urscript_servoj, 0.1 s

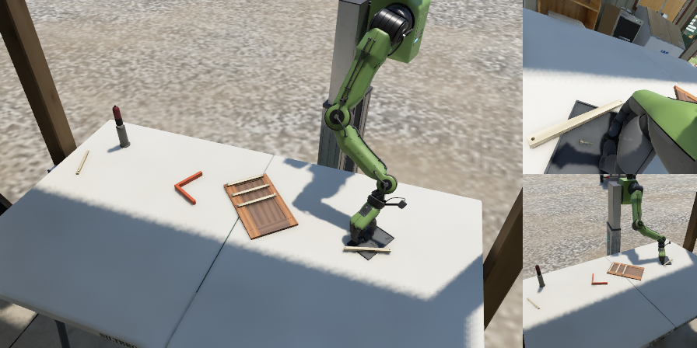R joints -15 37 75 -72 125, 263 -554 1, 14 -8 -99, -43 -90 1, 2, tips 18 35 106, 18 59 108, 7 43 74, -10 40 66. Torso joints 820. Base. Camera 594 -1592 1197, -46 61 -65, 80 59 -1
servoj([-0.2568, 0.6526, 1.3123, -1.2584, 2.1784])
rq_move(251)
set_thumb([0.018, 0.035, 0.106])
set_index([0.018, 0.059, 0.108])
set_middle([0.007, 0.043, 0.074])
set_ring([-0.010, 0.040, 0.066])
set_torso([0.820])
set_base([0.000, 0.000, 0.0000])

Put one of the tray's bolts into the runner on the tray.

servoj([-0.2538, 0.6513, 1.3069, -1.2554, 2.1768])
rq_move(252)
set_index([0.019, 0.059, 0.108])
set_middle([0.006, 0.043, 0.074])
set_base([0.000, 0.000, 0.0005])
